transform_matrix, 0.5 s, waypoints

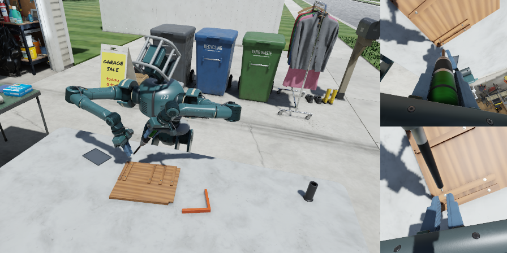R 385 -46 101, 0 35 -94, 100 0 0, 12. L 387 79 241, 0 -57 -82, 79 -50 35, 35. Base. Camera 1360 533 930, -83 -21 -51, -27 96 4
right matrix: 0.002 1.000 0.004 0.385 0.936 -0.003 0.351 -0.046 0.351 0.003 -0.936 0.101; gripper: 0.012
left matrix: 0.616 0.788 0.005 0.387 0.650 -0.504 -0.569 0.079 -0.446 0.354 -0.822 0.241; gripper: 0.035
base: 0.000 0.000 0.000

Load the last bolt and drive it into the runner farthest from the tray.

right matrix: 0.001 1.000 0.003 0.384 0.936 -0.002 0.352 -0.046 0.352 0.002 -0.936 0.103
left matrix: 0.633 0.774 0.006 0.386 0.643 -0.522 -0.560 0.087 -0.431 0.359 -0.828 0.249; gripper: 0.000
